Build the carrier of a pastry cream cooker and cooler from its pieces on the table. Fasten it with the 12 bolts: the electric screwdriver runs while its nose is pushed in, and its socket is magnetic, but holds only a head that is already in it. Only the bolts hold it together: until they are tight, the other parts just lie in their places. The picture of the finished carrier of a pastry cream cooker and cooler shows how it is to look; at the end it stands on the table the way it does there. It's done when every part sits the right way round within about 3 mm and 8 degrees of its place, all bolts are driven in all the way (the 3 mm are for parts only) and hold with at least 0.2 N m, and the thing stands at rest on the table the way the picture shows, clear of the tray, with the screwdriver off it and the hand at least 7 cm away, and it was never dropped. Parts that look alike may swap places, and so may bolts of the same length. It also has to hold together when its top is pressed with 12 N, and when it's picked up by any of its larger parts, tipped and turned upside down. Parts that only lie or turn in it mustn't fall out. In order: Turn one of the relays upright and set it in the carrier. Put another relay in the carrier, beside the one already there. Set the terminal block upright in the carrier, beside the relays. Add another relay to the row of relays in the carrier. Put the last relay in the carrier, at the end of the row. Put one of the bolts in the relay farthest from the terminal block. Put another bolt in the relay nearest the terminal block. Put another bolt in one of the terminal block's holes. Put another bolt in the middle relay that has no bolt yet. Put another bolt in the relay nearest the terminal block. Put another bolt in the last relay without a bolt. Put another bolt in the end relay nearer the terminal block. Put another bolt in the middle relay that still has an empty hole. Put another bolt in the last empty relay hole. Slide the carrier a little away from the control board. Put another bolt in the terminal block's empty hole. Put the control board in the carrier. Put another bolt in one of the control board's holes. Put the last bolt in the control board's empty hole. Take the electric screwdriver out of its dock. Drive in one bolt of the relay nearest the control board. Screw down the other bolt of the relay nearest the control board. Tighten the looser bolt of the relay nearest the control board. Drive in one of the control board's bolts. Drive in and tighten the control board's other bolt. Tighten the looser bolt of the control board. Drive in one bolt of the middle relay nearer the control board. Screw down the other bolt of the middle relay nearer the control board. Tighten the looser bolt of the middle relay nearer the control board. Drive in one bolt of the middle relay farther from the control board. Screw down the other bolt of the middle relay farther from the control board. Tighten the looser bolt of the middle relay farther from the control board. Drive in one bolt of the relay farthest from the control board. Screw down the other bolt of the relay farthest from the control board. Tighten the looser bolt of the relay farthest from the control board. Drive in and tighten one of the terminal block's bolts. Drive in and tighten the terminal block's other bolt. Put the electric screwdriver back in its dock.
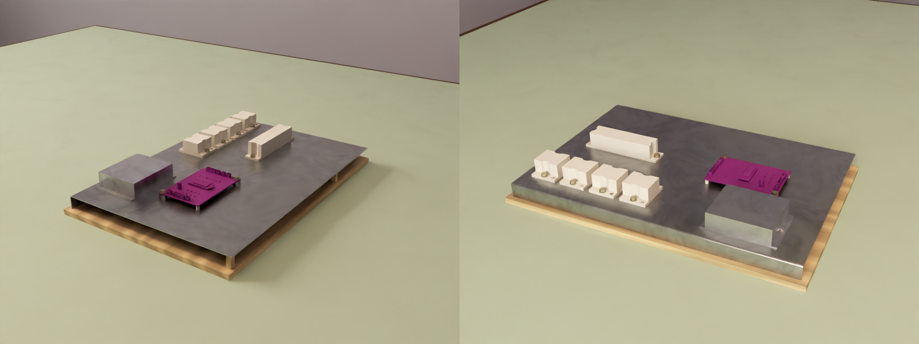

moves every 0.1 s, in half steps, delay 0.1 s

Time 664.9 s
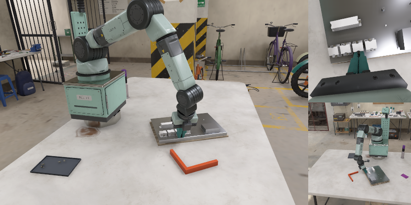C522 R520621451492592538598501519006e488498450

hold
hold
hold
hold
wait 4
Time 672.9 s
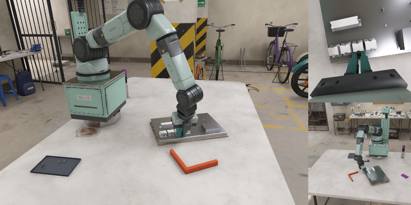C522 R520621451492592538598500519012e488498450

R499494497
R500484494
R498470488498502499500
R495458485498506499500
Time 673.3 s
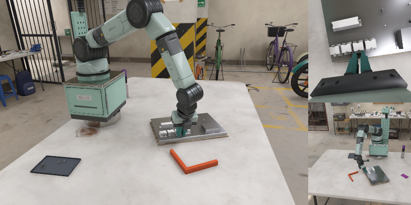C522 R520619451492592538598500519012e487497450

R486448486494512500500
R476442484489518500500
R466430482487526499500
R459424484486530499500
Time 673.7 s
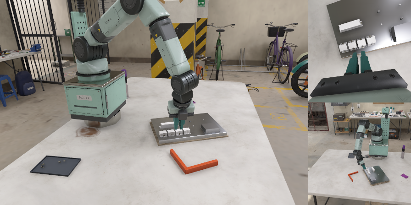C522 R517607447496594533600501508012e482486452

R455418482485532500500
R453416482484534502500
R453420482483534504500
R453424484483532504500
